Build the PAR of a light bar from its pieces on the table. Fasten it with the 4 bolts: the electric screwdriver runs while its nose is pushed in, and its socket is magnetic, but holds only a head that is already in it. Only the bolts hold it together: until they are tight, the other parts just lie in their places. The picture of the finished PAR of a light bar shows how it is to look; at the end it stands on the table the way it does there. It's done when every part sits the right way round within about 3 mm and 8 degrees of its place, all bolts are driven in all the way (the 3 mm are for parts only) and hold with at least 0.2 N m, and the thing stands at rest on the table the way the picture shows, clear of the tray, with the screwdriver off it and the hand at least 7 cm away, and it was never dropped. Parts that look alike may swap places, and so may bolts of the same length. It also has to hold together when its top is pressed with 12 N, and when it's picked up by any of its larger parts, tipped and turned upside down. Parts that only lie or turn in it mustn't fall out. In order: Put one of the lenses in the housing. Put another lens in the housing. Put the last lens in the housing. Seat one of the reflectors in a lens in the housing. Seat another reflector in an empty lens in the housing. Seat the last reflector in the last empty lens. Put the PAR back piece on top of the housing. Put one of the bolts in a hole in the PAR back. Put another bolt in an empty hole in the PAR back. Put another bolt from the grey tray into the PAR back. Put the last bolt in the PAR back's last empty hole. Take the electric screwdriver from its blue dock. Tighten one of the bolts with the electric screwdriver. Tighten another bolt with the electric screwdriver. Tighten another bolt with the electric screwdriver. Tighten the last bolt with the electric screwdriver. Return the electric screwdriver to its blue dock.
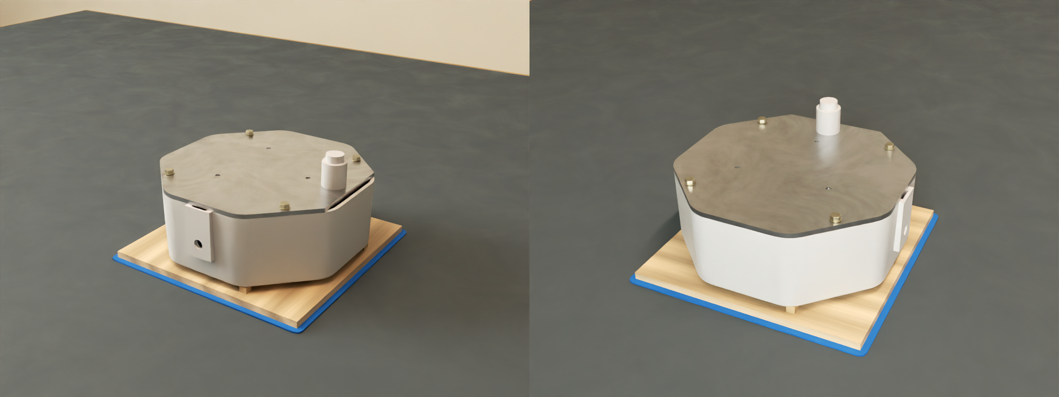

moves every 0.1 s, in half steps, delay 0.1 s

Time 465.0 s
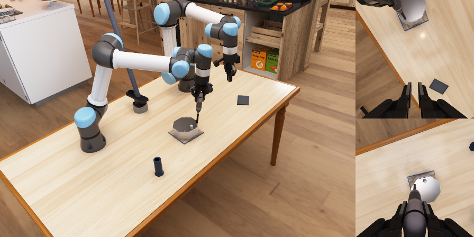C535 R513714596488599502411490455031 L558700624500600499472501596013

R498504499
R497504501
R495504501
R495504501
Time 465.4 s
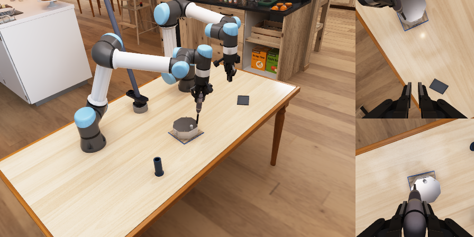C535 R513714596488599502411490455031 L558700624500600499472501596013

R496502500
R496500500
R493500503497500501500
R491500506497500498500
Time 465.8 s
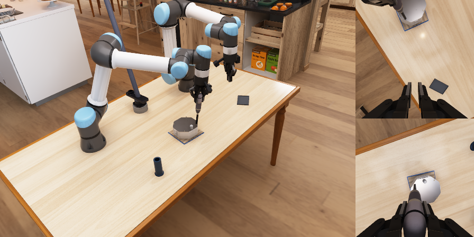C535 R512714596489599502411491455031 L558700624500600499472501596013

R487500506496500495500
R482500506496500491500
R479502504498500487500
R480502502500500488500
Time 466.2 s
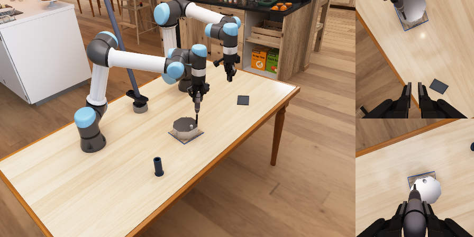C535 R510714597495600499410495456031 L558700624500600499472501596013

R488504500500500493500
hold
hold
R500502500
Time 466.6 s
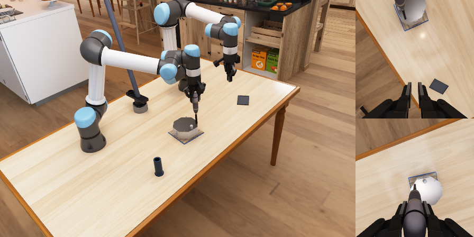C535 R507714597501600499410500456031 L558700624500600499472501596013

hold
R500504500
R500508500
R500508500
R500508500
R500510500
